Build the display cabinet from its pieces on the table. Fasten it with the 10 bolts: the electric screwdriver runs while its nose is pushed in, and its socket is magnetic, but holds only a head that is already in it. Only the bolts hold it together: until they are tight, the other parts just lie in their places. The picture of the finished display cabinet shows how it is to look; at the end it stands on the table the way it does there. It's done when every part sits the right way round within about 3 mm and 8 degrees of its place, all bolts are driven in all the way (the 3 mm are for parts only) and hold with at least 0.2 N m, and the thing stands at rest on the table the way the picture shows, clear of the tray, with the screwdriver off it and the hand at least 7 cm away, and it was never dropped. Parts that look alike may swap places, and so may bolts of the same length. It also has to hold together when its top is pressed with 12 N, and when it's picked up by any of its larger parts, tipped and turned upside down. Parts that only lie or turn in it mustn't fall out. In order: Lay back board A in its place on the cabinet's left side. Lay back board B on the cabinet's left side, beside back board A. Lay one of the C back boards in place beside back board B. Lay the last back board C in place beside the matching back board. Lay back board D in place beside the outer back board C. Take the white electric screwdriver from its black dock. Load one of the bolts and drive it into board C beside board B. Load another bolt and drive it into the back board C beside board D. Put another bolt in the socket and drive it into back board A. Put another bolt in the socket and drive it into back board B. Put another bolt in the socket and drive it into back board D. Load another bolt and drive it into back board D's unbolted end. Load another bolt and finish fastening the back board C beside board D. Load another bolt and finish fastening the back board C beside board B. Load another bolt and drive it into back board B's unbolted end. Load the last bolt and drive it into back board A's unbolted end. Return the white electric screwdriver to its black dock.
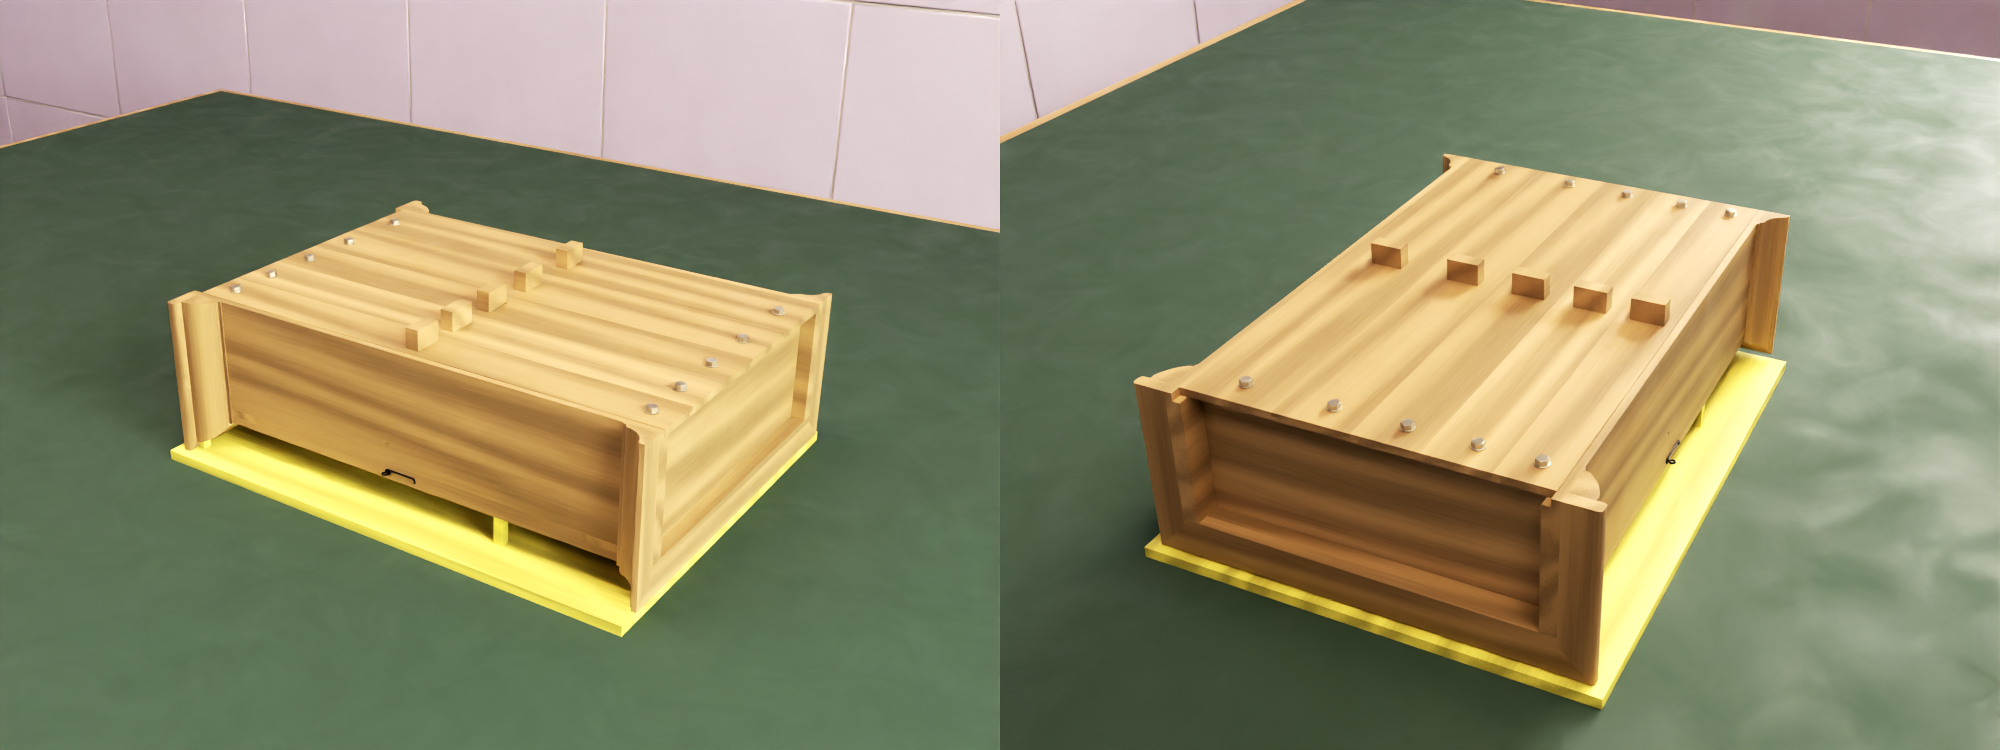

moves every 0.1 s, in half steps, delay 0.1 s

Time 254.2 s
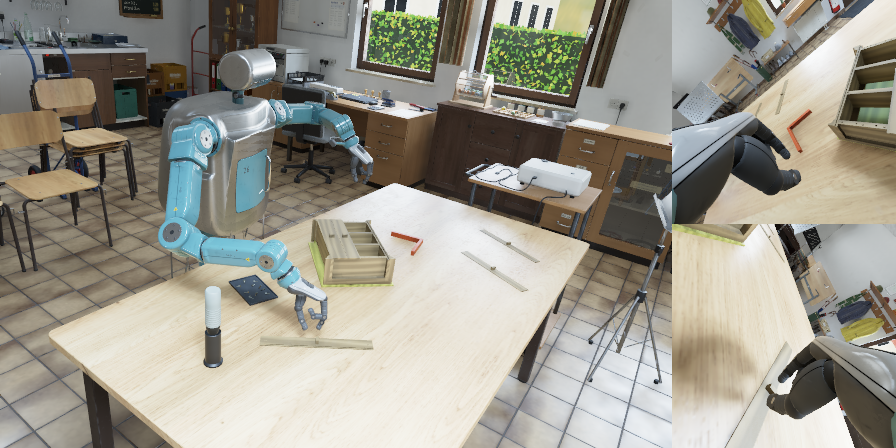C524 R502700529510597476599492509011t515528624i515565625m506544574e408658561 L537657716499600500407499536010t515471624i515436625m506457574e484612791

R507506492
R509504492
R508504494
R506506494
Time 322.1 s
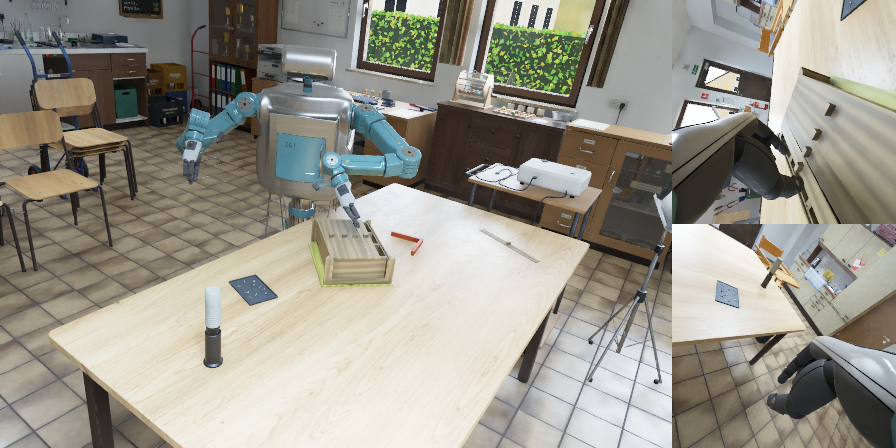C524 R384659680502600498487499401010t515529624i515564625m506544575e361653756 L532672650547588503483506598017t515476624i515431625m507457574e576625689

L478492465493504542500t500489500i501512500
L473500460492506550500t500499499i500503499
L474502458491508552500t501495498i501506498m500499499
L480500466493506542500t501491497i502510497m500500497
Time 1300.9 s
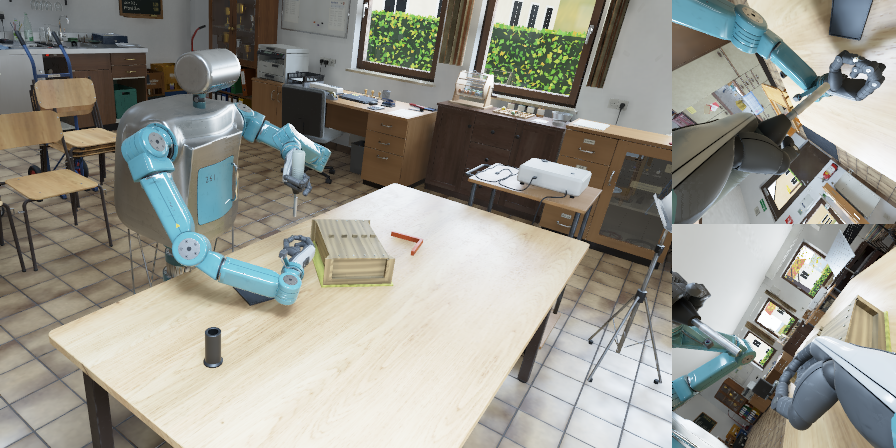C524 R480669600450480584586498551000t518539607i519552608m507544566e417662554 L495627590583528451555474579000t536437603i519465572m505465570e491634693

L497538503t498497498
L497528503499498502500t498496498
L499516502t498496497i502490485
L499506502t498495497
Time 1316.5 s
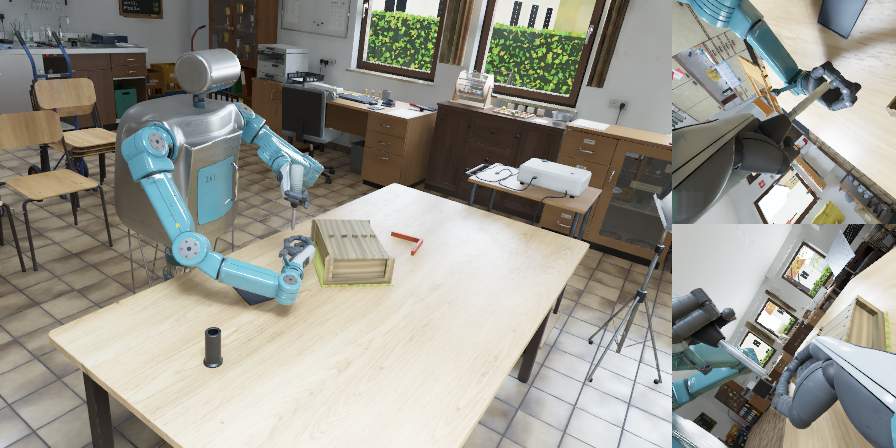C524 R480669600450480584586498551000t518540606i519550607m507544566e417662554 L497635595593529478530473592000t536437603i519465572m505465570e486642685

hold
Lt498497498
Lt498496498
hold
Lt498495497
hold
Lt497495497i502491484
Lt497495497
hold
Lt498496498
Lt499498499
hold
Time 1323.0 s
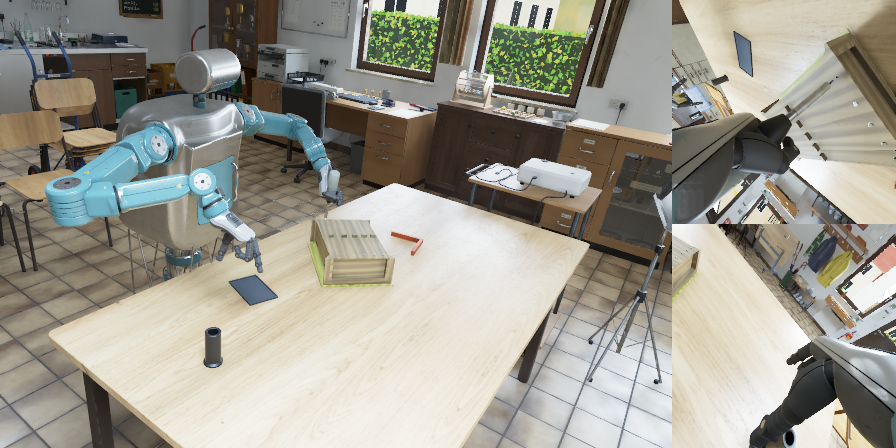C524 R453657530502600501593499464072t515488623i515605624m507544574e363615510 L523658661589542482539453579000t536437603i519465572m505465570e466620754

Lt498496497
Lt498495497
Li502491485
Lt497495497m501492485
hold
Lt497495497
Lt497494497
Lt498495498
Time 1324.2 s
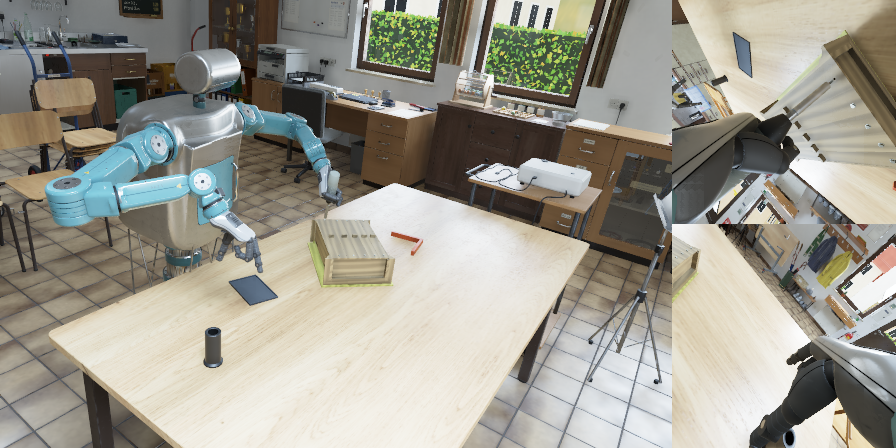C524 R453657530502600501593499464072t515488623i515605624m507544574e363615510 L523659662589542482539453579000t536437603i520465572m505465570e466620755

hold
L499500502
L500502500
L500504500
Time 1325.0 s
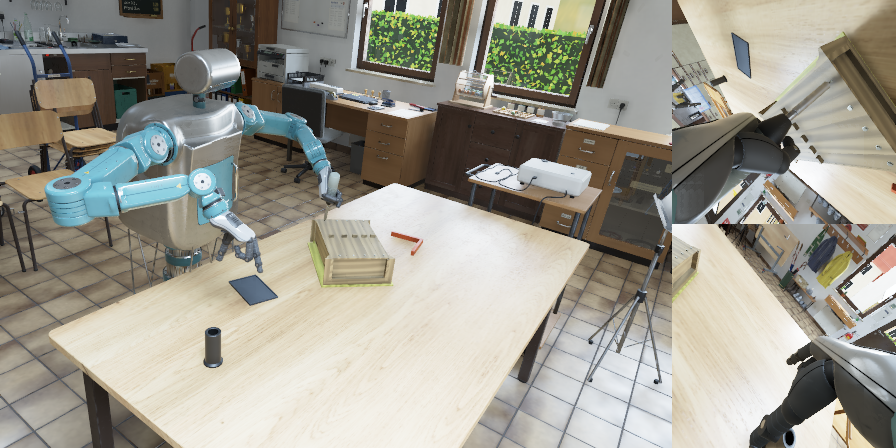C524 R453657530502600501593499464072t515488623i515605624m507544574e363615510 L523660662589542482539453579000t536437603i520465572m506465570e466620755

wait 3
Li501491485
hold
L496496507492500498500
L492492516483500494500
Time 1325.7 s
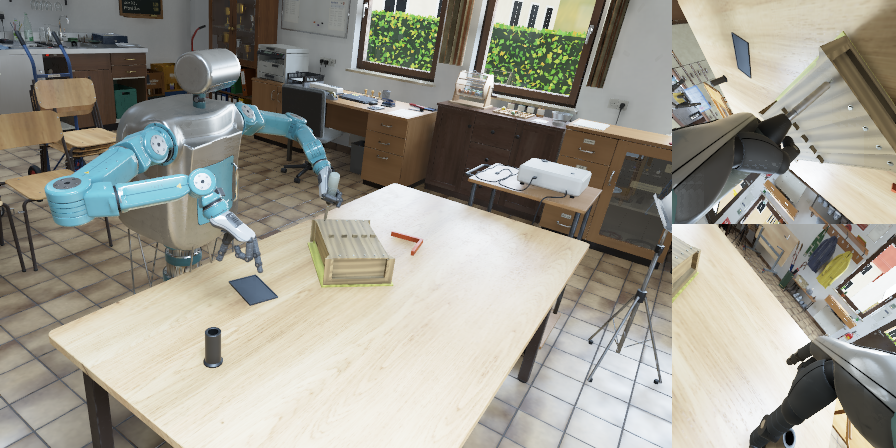C524 R453657530502600501593499464072t515488623i515605624m507544574e363615510 L523660662589541481538455581000t536437603i519465572m506465570e465619756

L492488525475500492500
L493488529471500491500t498496498
L491490527475500492500t497496498
L492494518483502494500
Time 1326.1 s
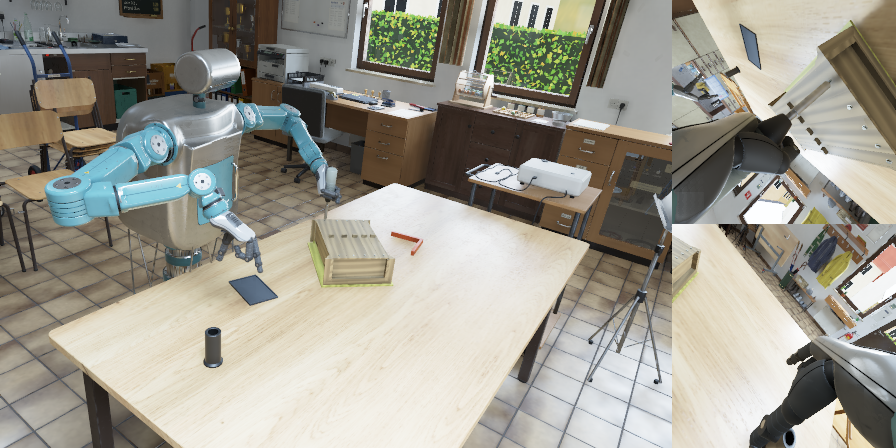C524 R453657530502600501593499464072t515488623i515605624m507544574e363615510 L522657668592531475535468588000t536437603i519465572m506465570e457612762

L495498515487500496500t497495498
L496502513489500496500t497495497
L496506507494502498500
L499508504t497494497
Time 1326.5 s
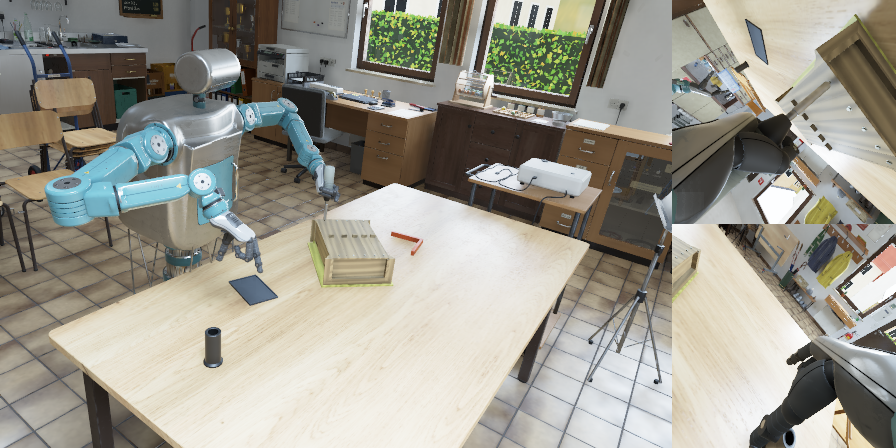C524 R453657530502600501593499464072t515488623i515605624m507544574e363615510 L521657670592527472535475590000t535436602i519465571m506465570e454609763

L499510502i502491485
L500512500
L500514500t497494496
L500514500
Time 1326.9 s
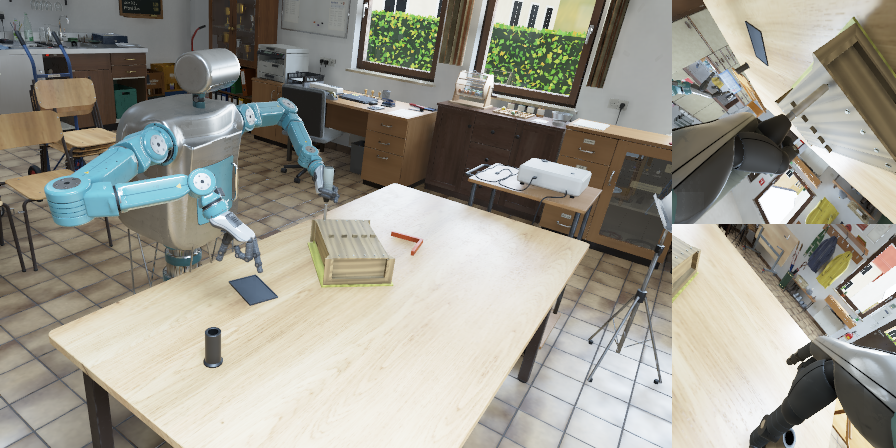C524 R453657530502600501593499464072t515488623i515605624m507544574e363615510 L520658670592527471535475590000t535436603i519465571m505465570e454609763

Lt499497498i503491485
Lt500498499
L503512497t500499499
Lt499498499
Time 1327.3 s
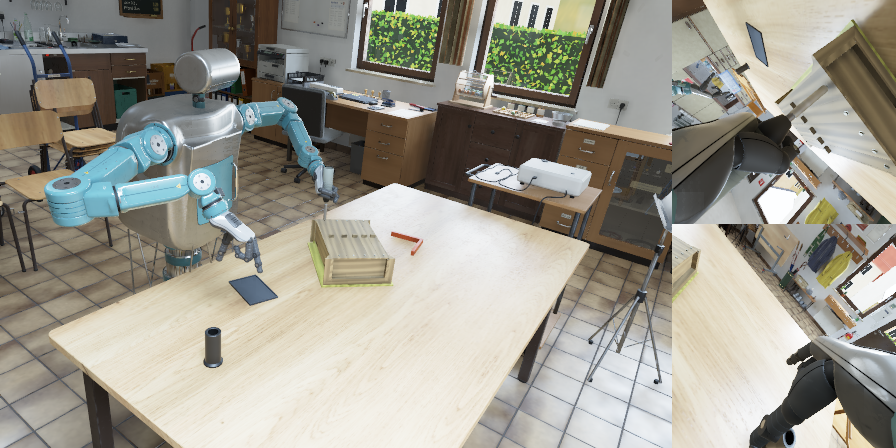C524 R453657530502600501593499464072t515488623i515605624m507544574e363615510 L520659670592528471536475590000t536437603i520465571m505465570e454609763

hold
L503510499
hold
L503510497
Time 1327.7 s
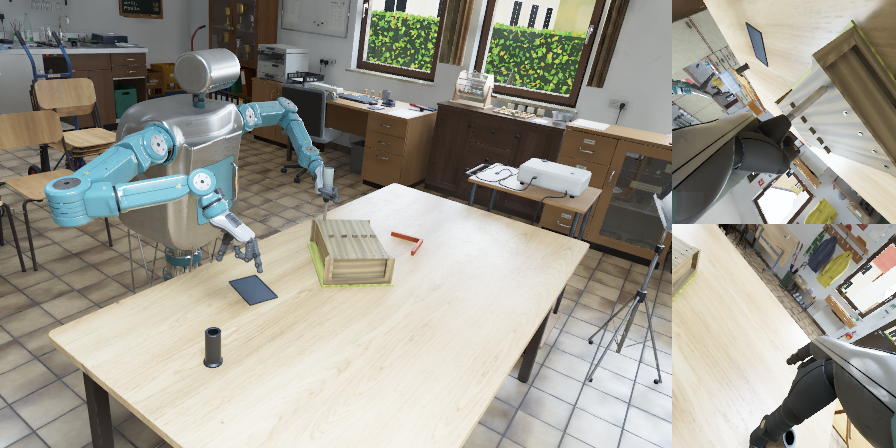C524 R453657530502600501593499464072t515488623i515605624m507544574e363615510 L520659671592528471536475590000t536437603i520465571m505465570e454608763

hold
L503512497
hold
hold
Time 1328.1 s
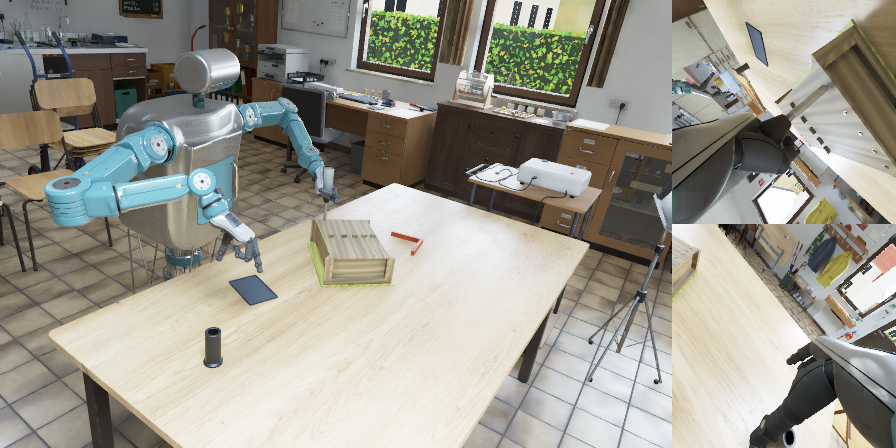C524 R452657530502600501593499464072t515488623i515605624m507544574e363615510 L520659671592528471536475590000t536437603i520465571m505465570e454609763

hold
hold
hold
hold
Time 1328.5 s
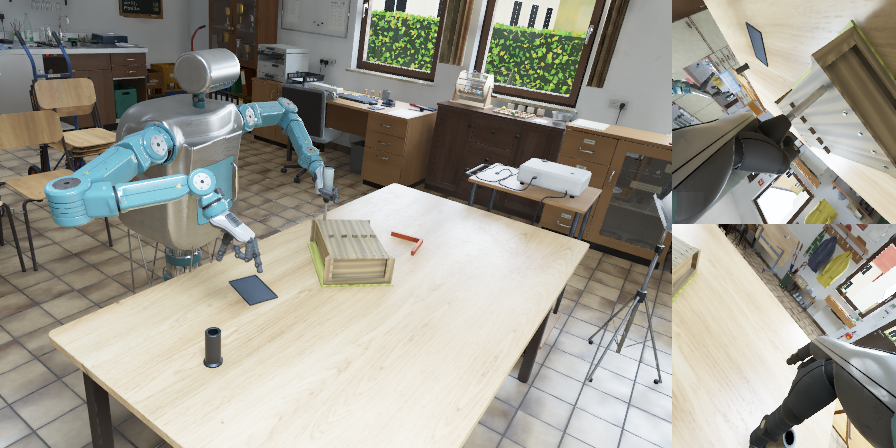C524 R452657530502600501593499464072t515488623i515605624m507544574e363615510 L520659671592528471536475590000t536437603i520465571m505465570e454609763

L504512495
hold
L501510496
hold
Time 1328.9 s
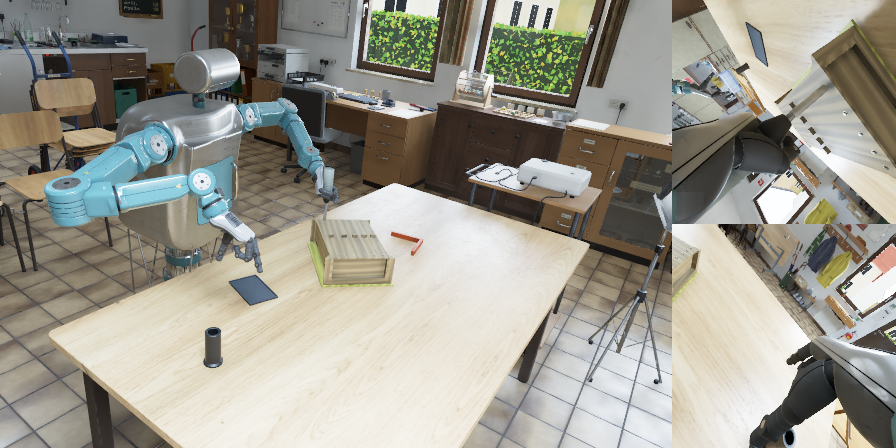C524 R452657530502600501593499464072t515488623i515605624m507544574e363615510 L520659670592528472536475590000t536437603i520465571m505465570e454609763

hold
hold
L503510497
hold
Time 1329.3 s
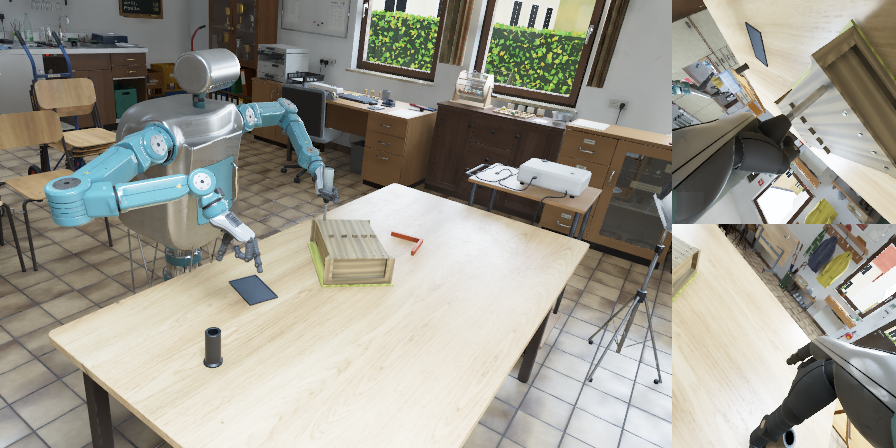C524 R453657530502600501593499464072t515488623i515605624m507544574e363615510 L520659670592528472536475590000t536437603i520465571m505465570e455609763

L503510497i502491485
hold
hold
hold
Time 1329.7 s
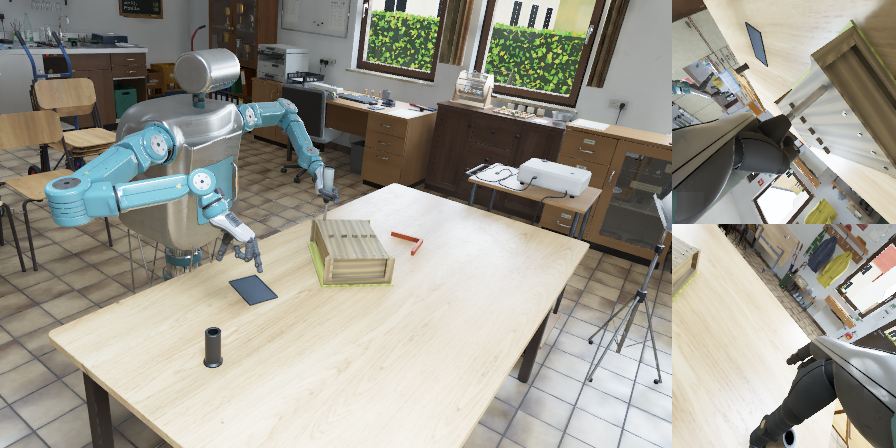C524 R453657530502600501593499464072t515488623i515605624m507544574e363615510 L520659670592528472536475590000t536437603i520465571m505465570e455609763

hold
L501510496
hold
hold
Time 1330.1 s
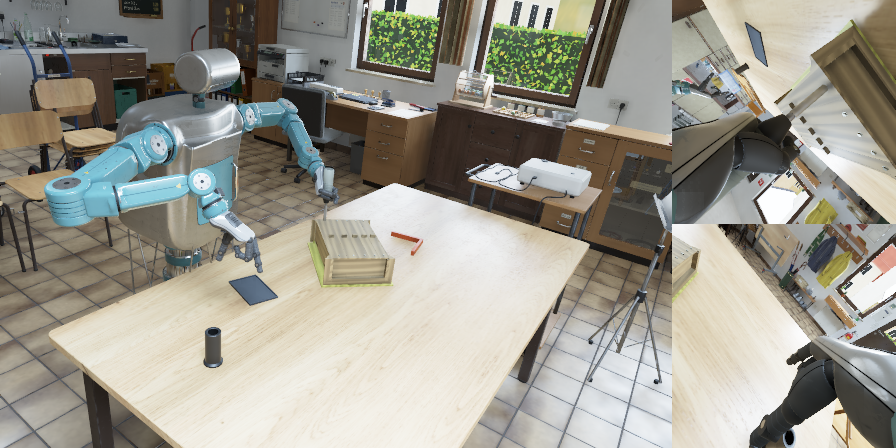C524 R452657530502600501593499464072t515488623i515605624m507544574e363615510 L520660670592528472536475590000t536437603i520465571m505465570e455609763

L503510497
hold
hold
hold
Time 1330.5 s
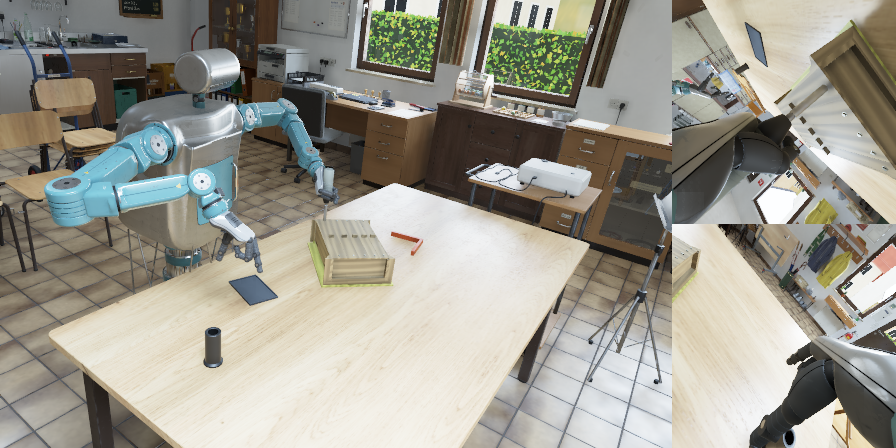C524 R452657530502600501593499464072t515488623i515605624m507544574e363615510 L520660670592528472536475590000t536437603i520465571m505465570e455609763

hold
Lm501492486
hold
hold
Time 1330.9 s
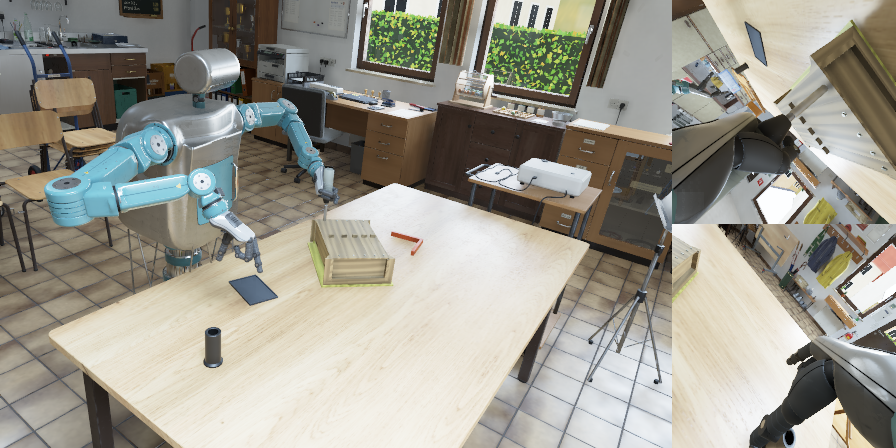C524 R453657530502600501593499464072t515488623i515605624m507544574e363615510 L520660670592528472535475590000t536437603i520465571m505465570e455609763

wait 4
L501506498
L501500496i501490485
L501496496
L501496496
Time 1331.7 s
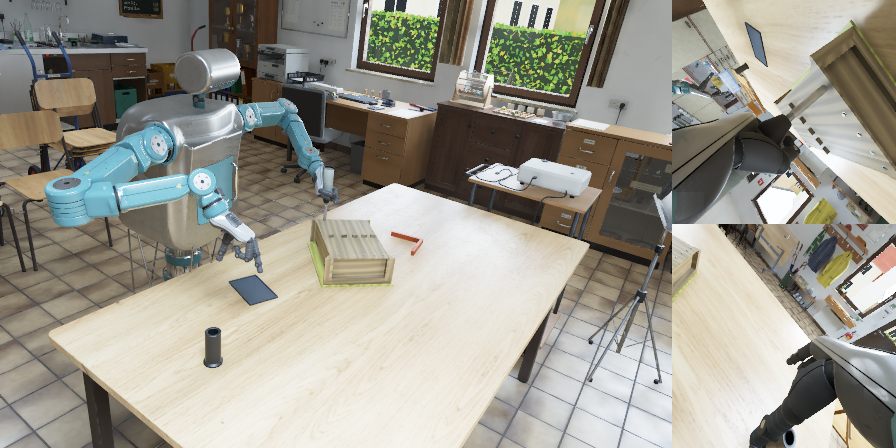C524 R453657530502600501593499464072t515488623i515605624m507544574e363615510 L520659670592528472535475590000t536437603i519465571m505465570e454609763

Lt498497499
L501500498
L503496499t497496498
L502488501i502490486m501492486
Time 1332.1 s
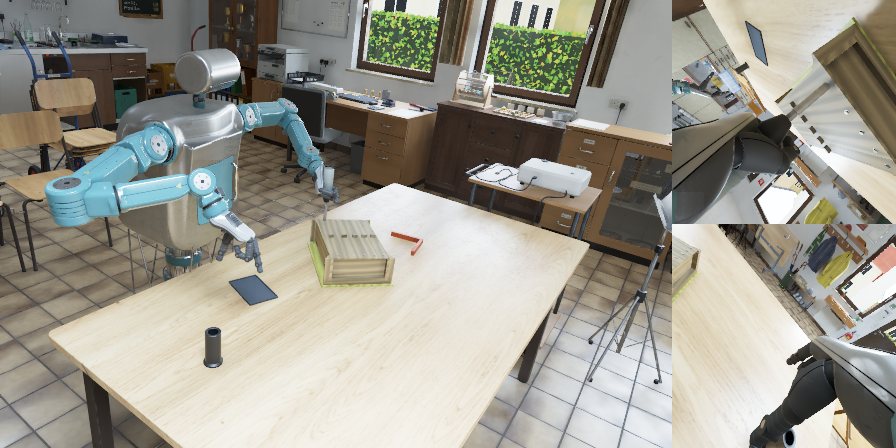C524 R453657530502600501593499464072t515488623i515605624m507544574e363615510 L520659670592527472535475590000t536437603i519465571m505465570e455609763

L502478501t497495497
L500468500
L497478501t497495497
Lt497494497
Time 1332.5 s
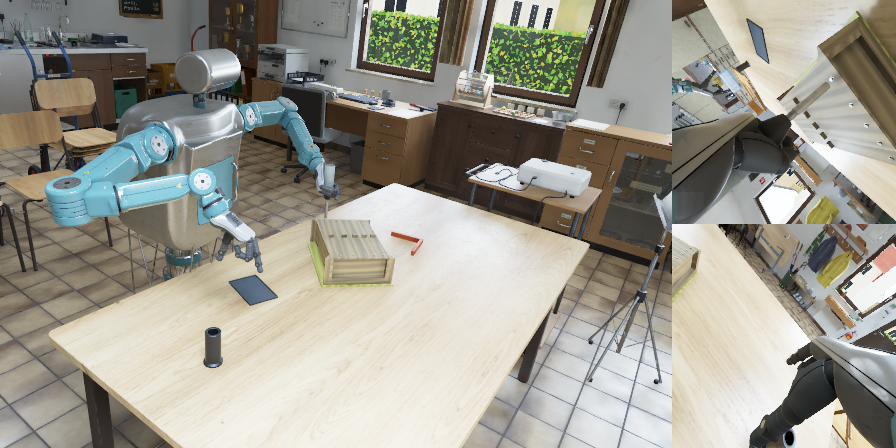C524 R453657530502600501593499464072t515488623i515605624m507544574e363615510 L521654670592526472535474590000t535436603i519465572m506465570e454607764

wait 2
Li503491485
Lt498494496
hold
Lt499497498
Lt499498499
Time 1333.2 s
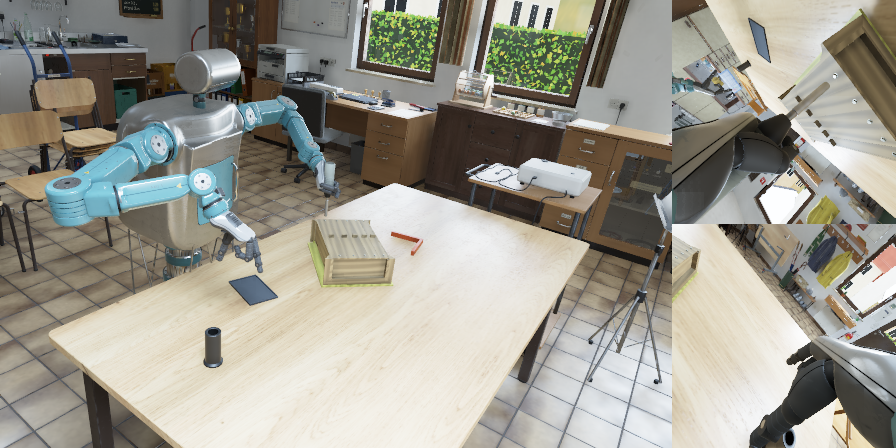C524 R453657530502600501593499464072t515488623i515605624m507544574e363615510 L521653670592526472535474590000t536437603i520465572m506465570e454607764

Lt499499500
hold
Li502491485
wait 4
Li501491485
hold
hold
Lt498497498
Lt498496498m500492485
Lt497496498
Lt497495498
hold
Lt497495497
hold
Lt497494497
Lt497494497i502491484
hold
hold
Lt498494496
Lt498493496
hold
Lt497493495i503491484
hold
Lt498494496
Lt499498499
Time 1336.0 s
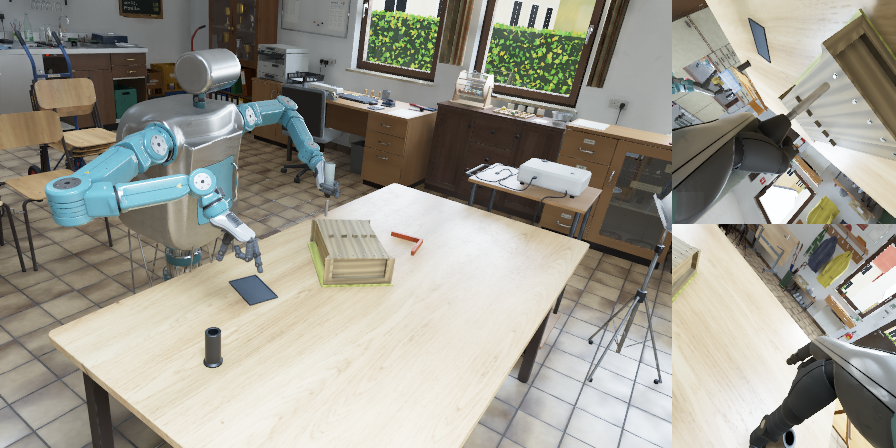C524 R453657530502600501593499464072t515488623i515605624m507544574e363615510 L521654670592526472535474590000t535436602i520465571m505465570e454607764

Lt499499500
Lt499499500
hold
Lm501492485
hold
hold
Li502491484
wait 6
Li501491484
hold
hold
Lt498497498
Lt498496498
Lt497496498
Lt497495498
hold
hold
Lt497495497
Lt497494497
Lt497494496i502491485
hold
Lt497493496
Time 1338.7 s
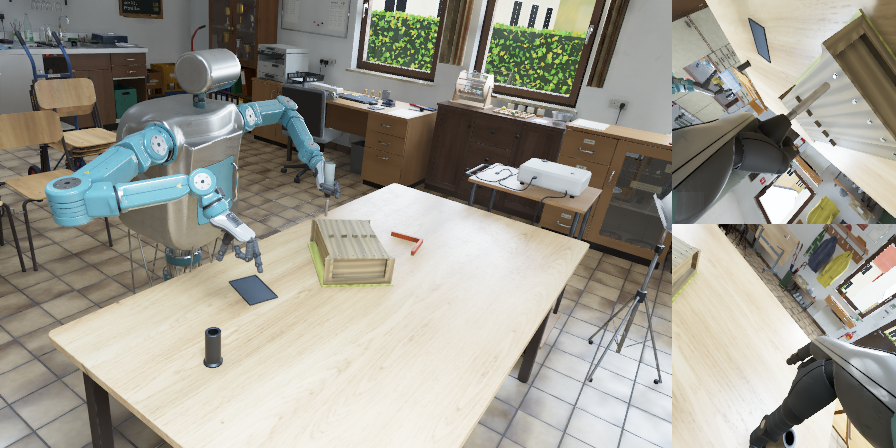C524 R453657530502600501593499464072t515488623i515605624m507544574e363615510 L521654670592526472535474590000t535436602i519465571m505465570e454607764

hold
hold
hold
Lt497493496m500493485
hold
Lt497493495
Li503491484
Lt497492495
Lt498493496
Lt499498499
Lt499499500
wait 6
Lm501493485
hold
hold
hold
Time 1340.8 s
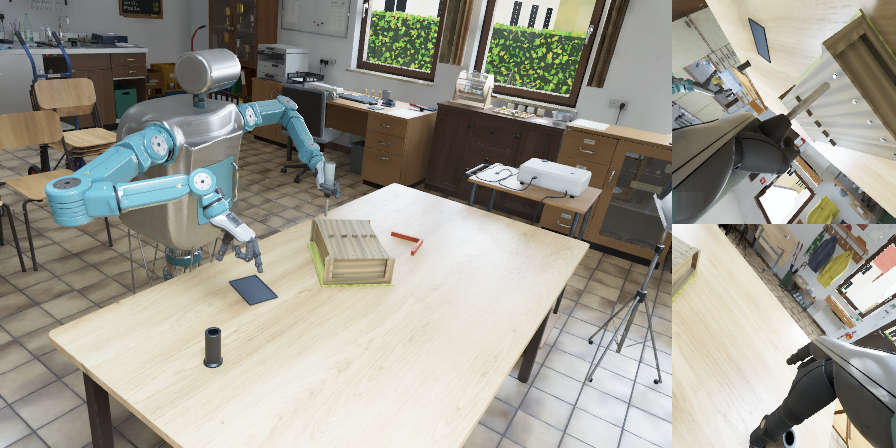C524 R453657530502600501593499464072t515488623i515605624m507544574e363615510 L521654670592526472535474590000t536437603i519465571m506465570e454607764

Li502491485
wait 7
Li501491485
hold
hold
Lt498497498
Lt498496498
hold
Lt498495497
hold
hold
Lt497495497
Lt497494497
Li502491485
hold
hold
Lt497494496
Lt497493496
hold
hold
Li503491484
Lt497493496
hold
Lt499497499m500493484
Lt499499499
hold
hold
hold
hold
hold
Lm501492485
Li502491485
hold
hold
